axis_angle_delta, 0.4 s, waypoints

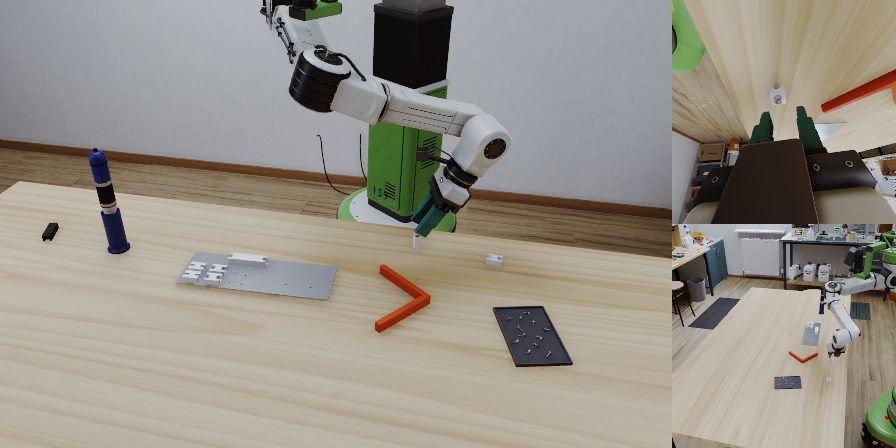R 353 457 67, 40 -32 -86, 62 79 -1, 36. Base. Camera 1174 1132 721, -55 -64 -53, -76 66 0

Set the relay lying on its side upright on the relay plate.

position: -1.4 0.2 -0.8; rotation: -0.59 -0.81 0.03 13.1
base: 0.0 0.0 0.0
